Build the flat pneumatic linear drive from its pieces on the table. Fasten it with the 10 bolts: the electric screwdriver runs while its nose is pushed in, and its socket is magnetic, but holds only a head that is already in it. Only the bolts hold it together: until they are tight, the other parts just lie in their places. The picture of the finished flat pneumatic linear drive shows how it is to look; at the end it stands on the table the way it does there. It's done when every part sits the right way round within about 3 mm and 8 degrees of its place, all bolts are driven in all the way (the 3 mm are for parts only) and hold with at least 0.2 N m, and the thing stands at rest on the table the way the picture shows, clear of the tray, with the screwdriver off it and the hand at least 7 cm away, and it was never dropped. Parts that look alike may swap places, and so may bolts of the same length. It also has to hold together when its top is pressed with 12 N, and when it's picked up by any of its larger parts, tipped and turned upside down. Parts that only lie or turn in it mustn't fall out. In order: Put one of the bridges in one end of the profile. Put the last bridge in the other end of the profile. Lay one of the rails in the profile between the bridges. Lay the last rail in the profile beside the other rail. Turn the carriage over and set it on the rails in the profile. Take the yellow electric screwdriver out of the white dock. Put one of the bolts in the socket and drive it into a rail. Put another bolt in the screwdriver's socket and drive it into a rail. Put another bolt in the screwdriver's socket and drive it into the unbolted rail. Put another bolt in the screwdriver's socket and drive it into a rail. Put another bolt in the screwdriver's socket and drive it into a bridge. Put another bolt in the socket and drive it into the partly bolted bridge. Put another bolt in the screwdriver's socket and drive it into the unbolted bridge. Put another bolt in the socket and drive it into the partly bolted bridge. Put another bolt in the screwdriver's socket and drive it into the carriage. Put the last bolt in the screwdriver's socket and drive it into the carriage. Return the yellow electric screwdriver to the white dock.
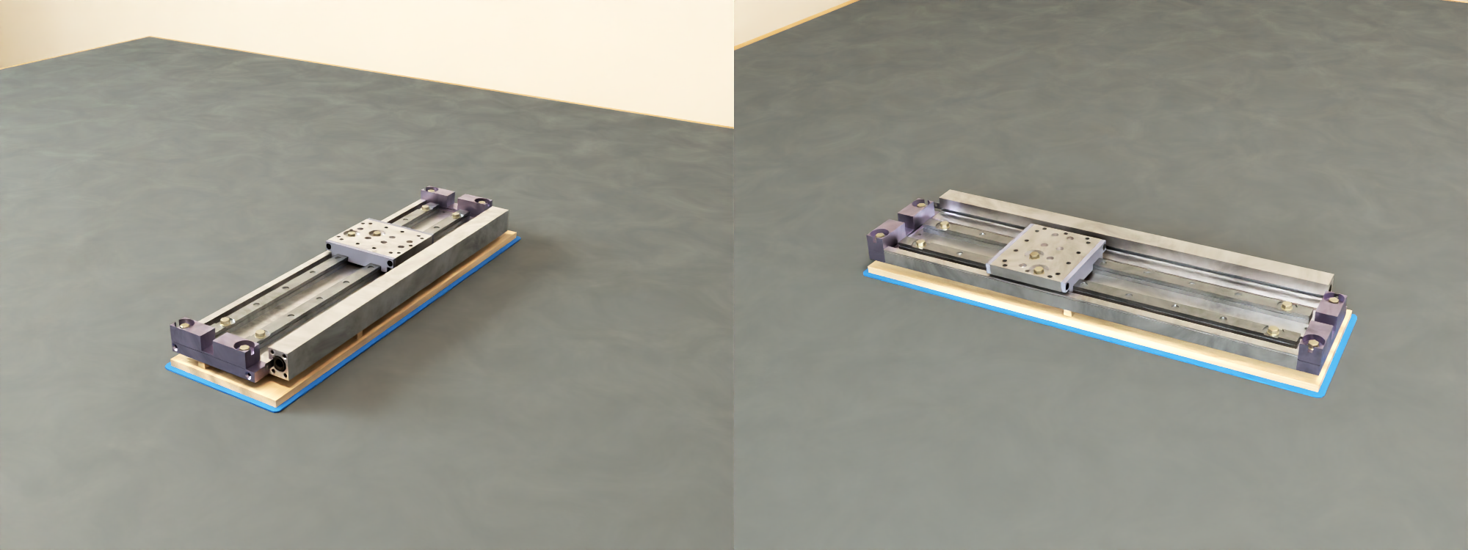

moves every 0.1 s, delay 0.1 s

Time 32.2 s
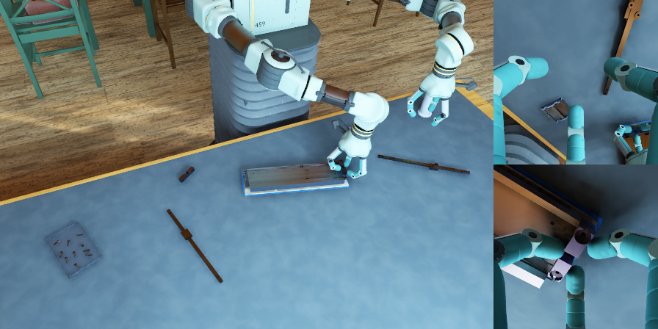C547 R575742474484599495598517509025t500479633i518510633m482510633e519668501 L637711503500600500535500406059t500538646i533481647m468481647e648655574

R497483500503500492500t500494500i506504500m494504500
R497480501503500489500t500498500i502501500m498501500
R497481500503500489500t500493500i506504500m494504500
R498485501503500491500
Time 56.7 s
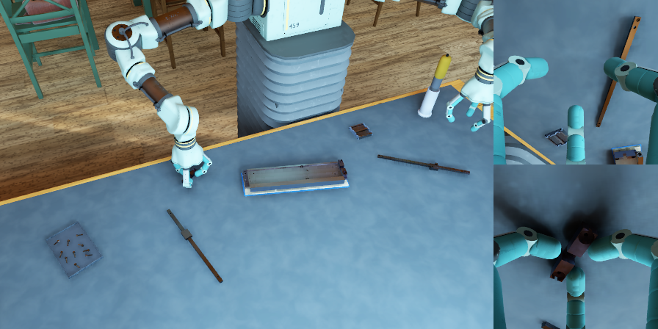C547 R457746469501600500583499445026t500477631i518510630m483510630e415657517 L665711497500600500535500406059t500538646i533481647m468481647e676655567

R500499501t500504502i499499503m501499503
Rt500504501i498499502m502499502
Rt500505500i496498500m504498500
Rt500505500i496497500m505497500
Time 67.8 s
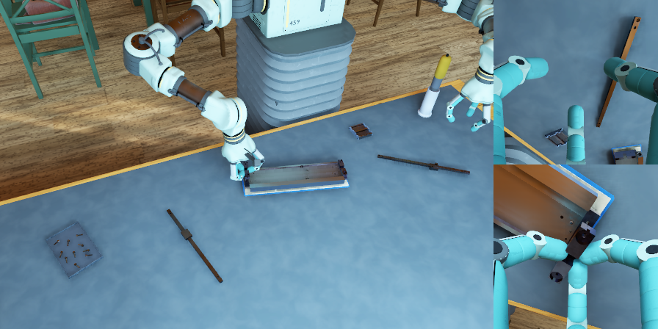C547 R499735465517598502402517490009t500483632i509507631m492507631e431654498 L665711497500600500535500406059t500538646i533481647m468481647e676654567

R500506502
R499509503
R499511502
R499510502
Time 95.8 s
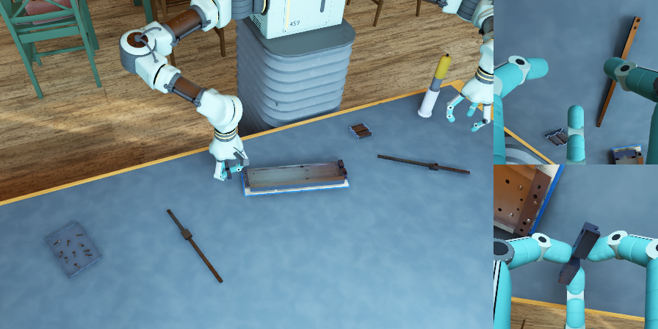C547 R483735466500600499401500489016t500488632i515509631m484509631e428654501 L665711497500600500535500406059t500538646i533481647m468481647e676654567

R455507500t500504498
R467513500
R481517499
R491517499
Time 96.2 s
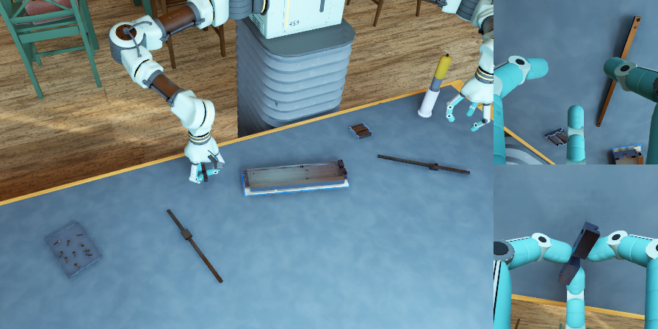C547 R467738465500600500401500489016t500488632i515509631m484509631e420654511 L665711497500600500535500406059t500538646i533481647m468481647e676654567

R498513500
R500508501
R501503501
hold
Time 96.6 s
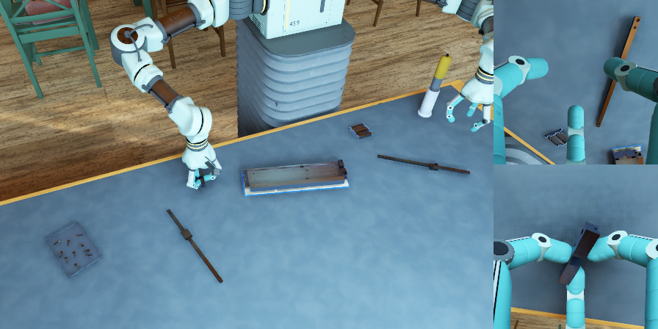C547 R466743465500600500401500489016t500488632i515509631m484509631e420656510 L665711497500600500535500406059t500538646i533481647m468481647e676654567

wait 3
R500499501
R500501501t500504497
R500502501
R500503501
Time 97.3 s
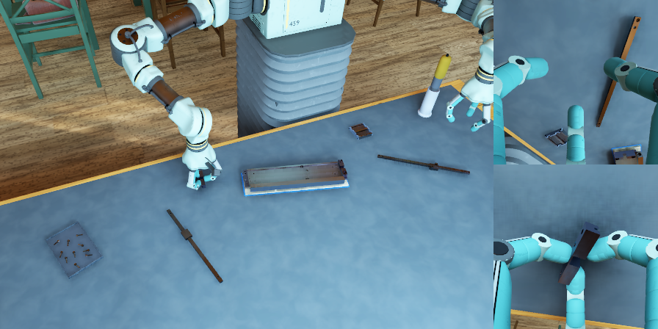C547 R466744465500600499401500489016t500488632i515509631m484509631e420656510 L665711497500600500535500406059t500538646i533481647m468481647e676654567

R500504501
R499504501
R499503501t500504498
hold
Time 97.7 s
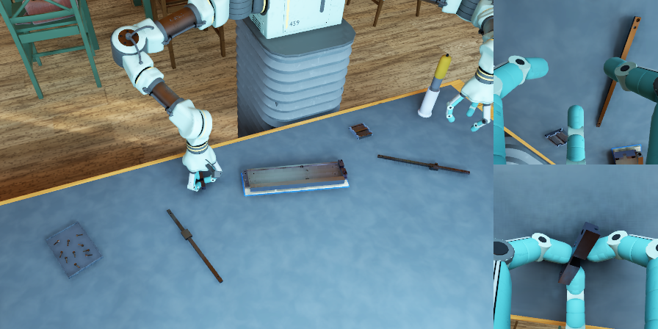C547 R466746465500600499401500489016t500488632i515509631m484509631e420656510 L665711497500600500535500406059t500538646i533481647m468481647e676654567

R500500501
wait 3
Rt500503498i499498499m500499499
Rt500501500i500499500m500499500
Rt500499500i501500500m499500500
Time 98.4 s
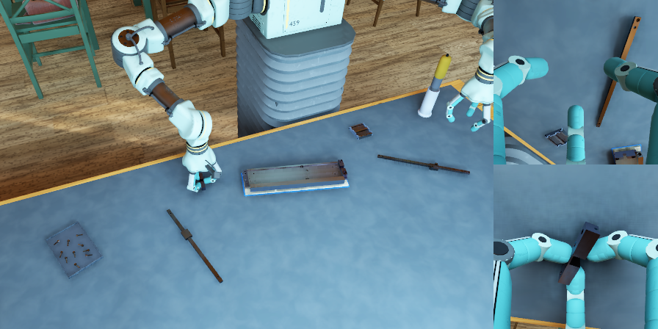C547 R466746465500600499401500489016t500488632i515509631m484509631e420657510 L665711497500600500535500406059t500538646i533481647m468481647e676654567

Rt500497500i502501500m498501500
Rt500496500i503501500m497502500
Rt500494500i504502500m495503500
Rt500489501i506503501m493504501
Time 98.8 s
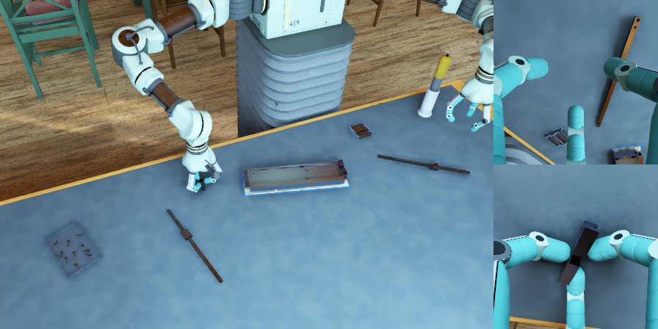C547 R466746465500600499401500489021t500485632i517510631m482510631e420657510 L665711497500600500535500406059t500538646i533481647m468481647e676654567

Ri504502501
Rt500493501
Rt500496501m498501501
Rt500497501i501500501
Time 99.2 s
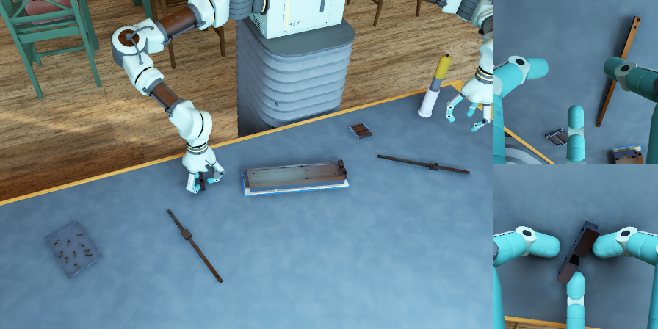C547 R466746465500600499401500489036t500475632i522513632m476514632e420657510 L665711497500600500535500406059t500538646i533481647m468481647e676654567

R500497501
R501495501t500495500i503502500m496503501
R501491501i502502500
R500485501t500496500i505503501m496502503
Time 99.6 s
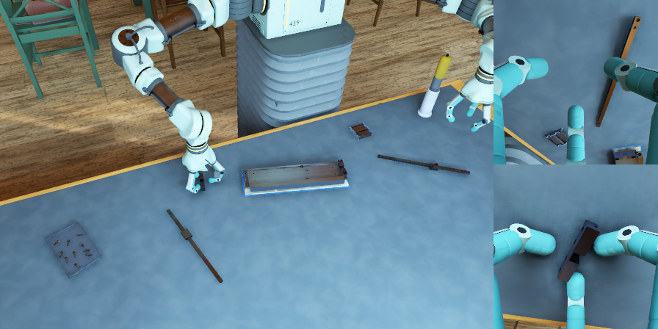C547 R466745465500600499401500489042t500470633i524513632m473515633e420656510 L665711497500600500535500406059t500538646i533481647m468481647e676654567

R500480501t500496502i506503503m497502503e499491501
R500477501t500497503i507504505m497502504
R501480501t500496505i505503505m497501503
R500487501
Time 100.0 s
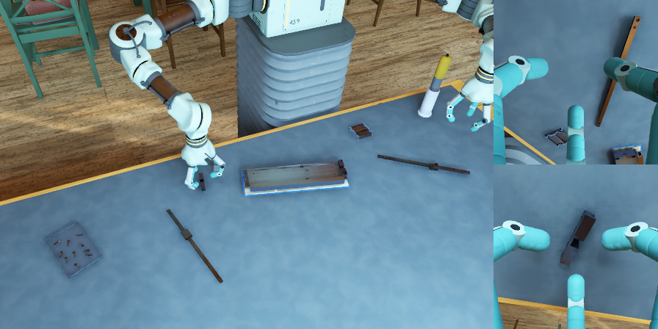C547 R466739465500600499401500489054t500466635i530517636m469518637e419654511 L665711497500600500535500406059t500538646i533481647m468481647e676654567

hold
R500496501
hold
hold
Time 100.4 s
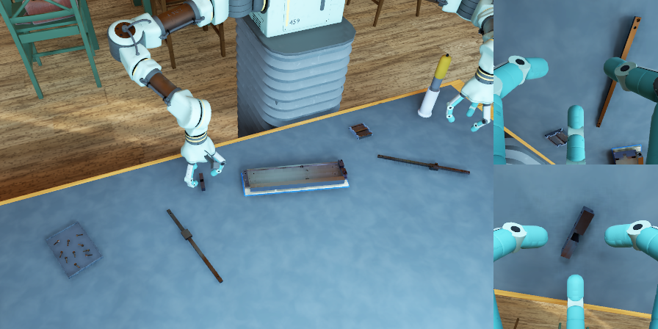C547 R466737465500600499401500489058t500463638i532519639m468518638e419653512 L665711497500600500535500406059t500538646i533481647m468481647e676654567

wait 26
R501498501500499500500t500502499i499499500m502499500
R503498501500498500500t500505497i495497498m506497498
R505497501500497500500t500509496i488493496m512494496
R507497501500495500500t500514493i481489491m519489491
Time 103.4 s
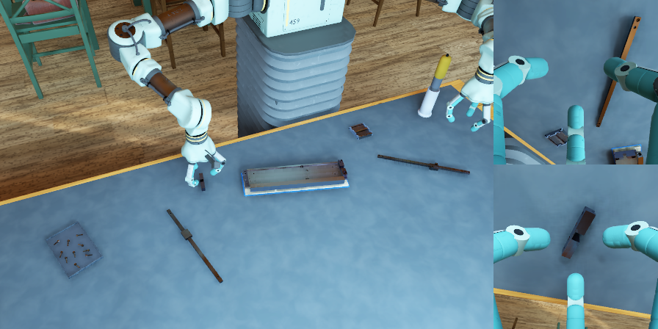C547 R467736465500600500401500487050t500467636i529517637m471516637e419653511 L665711497500600500535500406059t500538646i533481647m468481647e676654567

R507497501500495500500
R507497501500495500500t500496500i504503498m495503499
R505497501t500493502
R503497501500498500500t500494503
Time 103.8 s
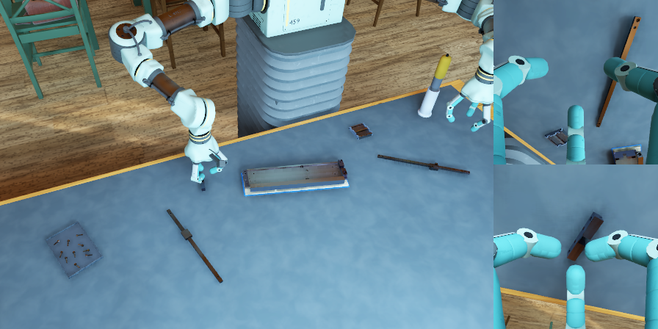C547 R469736465500600500402500481030t500474632i519511631m481511631e420653510 L665711497500600500535500406059t500538646i533481647m468481647e676654567

Rt500499500i504502501
hold
Rt500500499
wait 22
R500499501
R497502500
R494506499
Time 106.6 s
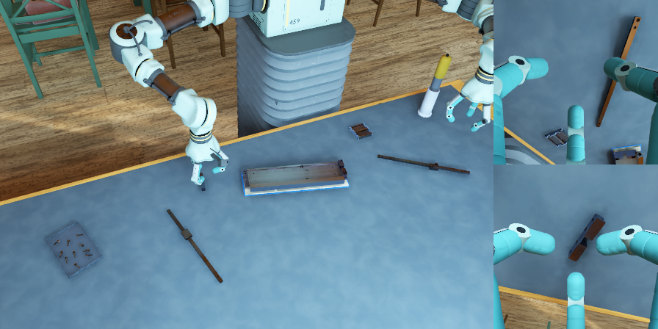C547 R469736465500600500402500480042t500471633i525514633m475515633e420653510 L665711497500600500535500406059t500538646i533481647m468481647e676654567

R490512499
R488516499
R490518499
R494517499
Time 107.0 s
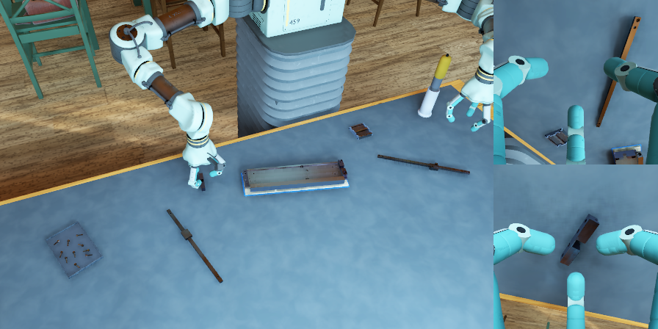C547 R466740464500600500402500480042t500471633i525514633m475515633e420654510 L665711497500600500535500406059t500538646i533481647m468481647e676654567

R498513500
R501509502
R504505503
R507501503
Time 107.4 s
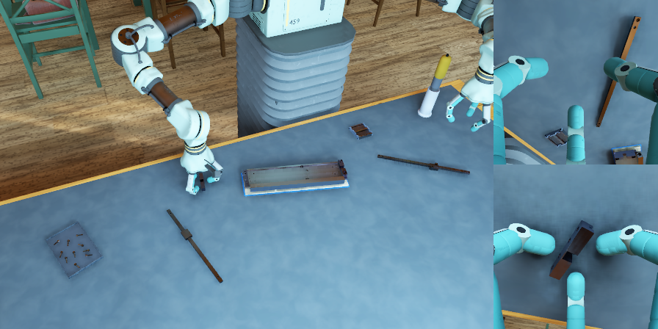C547 R465745464500600500402500480042t500471633i525514633m475515633e421656510 L665711497500600500535500406059t500538646i533481647m468481647e676654567

R507498503
R506495502
R504493501
R504492501
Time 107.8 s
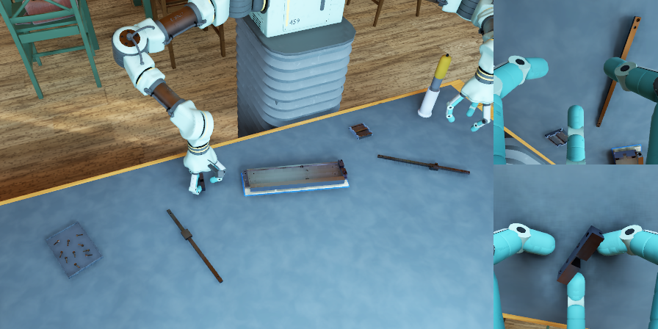C547 R467746464500600500402500480042t500471633i525514633m475515633e421656509 L665711497500600500535500406059t500538646i533481647m468481647e676654567

R505493502
R506494502
R506494503
R507495503
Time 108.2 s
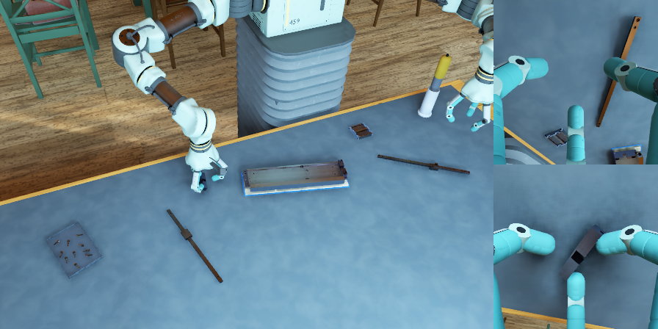C547 R469744464500600500402500480042t500471633i525514633m475515633e421655509 L665711497500600500535500406059t500538646i533481647m468481647e676654567

R507496503
R508497502
R507496502
R506495502
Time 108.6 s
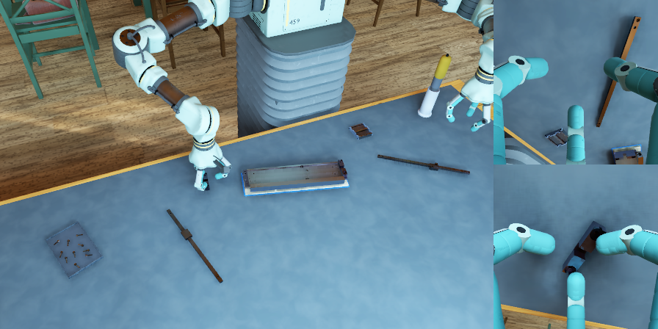C547 R471743465500600500402500480042t500471633i525514633m475515633e422655508 L665711497500600500535500406059t500538646i533481647m468481647e676654567

R503494502
R500494501
R495492500
R490490500
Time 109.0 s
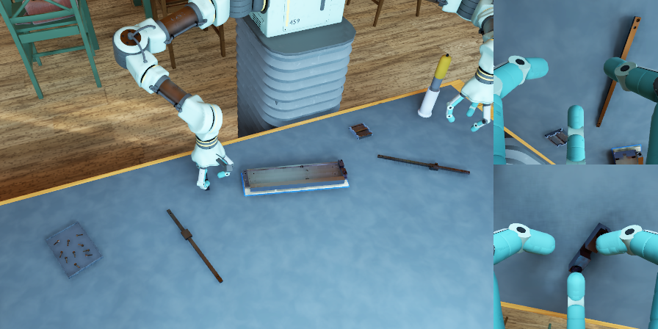C547 R473741465500600500402500480042t500471633i525514633m475515633e422655507 L665711497500600500535500406059t500538646i533481647m468481647e676654567

R488490499
R489493499
R493496500
hold
